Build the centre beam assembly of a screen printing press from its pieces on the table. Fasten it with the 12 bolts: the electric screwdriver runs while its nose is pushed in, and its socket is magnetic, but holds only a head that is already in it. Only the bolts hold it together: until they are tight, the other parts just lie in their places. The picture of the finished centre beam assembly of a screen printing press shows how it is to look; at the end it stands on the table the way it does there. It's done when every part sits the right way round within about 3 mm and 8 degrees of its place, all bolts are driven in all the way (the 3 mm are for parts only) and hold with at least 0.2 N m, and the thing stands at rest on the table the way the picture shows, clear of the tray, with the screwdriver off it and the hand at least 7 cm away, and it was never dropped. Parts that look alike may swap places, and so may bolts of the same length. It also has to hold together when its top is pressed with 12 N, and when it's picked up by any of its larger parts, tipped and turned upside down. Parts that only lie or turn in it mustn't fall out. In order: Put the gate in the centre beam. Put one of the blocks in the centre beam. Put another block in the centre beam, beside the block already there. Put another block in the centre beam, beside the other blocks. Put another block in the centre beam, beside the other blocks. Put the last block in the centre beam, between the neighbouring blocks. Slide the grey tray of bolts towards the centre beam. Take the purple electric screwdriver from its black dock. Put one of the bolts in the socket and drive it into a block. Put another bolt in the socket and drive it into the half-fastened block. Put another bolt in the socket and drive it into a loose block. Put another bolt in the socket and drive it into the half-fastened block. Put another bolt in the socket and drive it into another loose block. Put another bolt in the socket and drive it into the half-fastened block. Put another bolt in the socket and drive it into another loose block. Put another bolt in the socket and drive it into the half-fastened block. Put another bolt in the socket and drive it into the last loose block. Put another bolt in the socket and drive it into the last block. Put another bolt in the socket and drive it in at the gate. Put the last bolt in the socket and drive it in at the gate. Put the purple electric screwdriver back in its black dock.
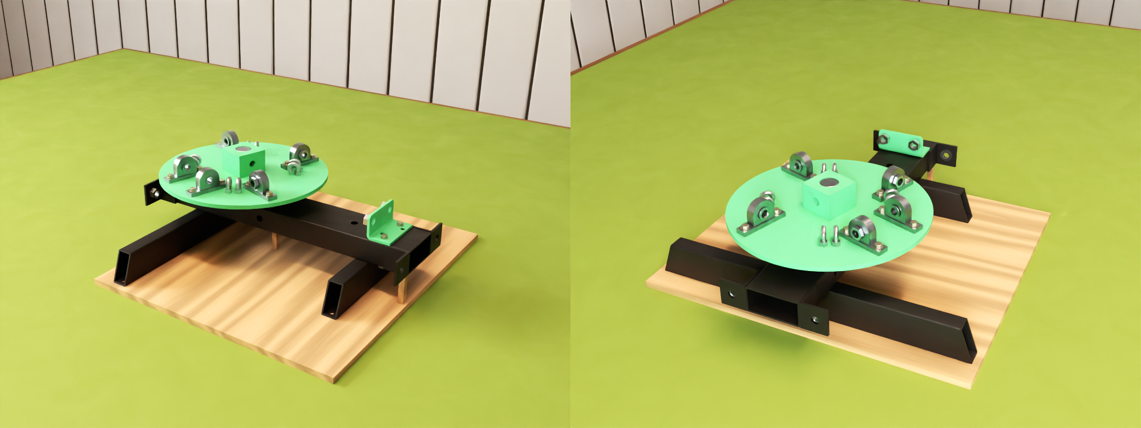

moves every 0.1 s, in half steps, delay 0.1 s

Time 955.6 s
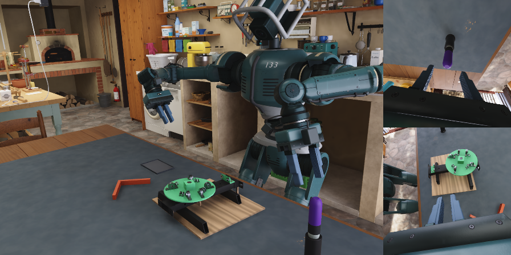C516 R471582557538579452422500437017e472547657 L566589429519593469587498549060e630530453

hold
hold
hold
hold
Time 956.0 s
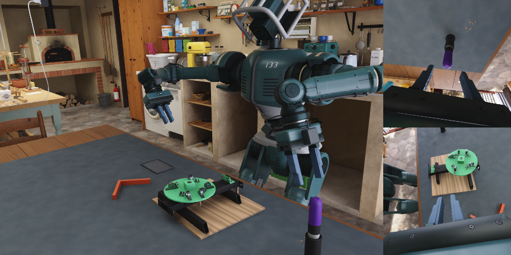C516 R471582557538579452422500437017e472547657 L566589429519593469587498549060e630530453

done
